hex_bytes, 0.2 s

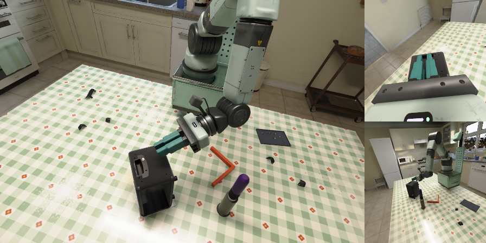R -22 394 292, -86 33 -40, -41 2 91, 11. Camera 651, 6 70 71, 100 -9 0

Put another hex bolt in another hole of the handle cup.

73074063090D6D67F7E1B
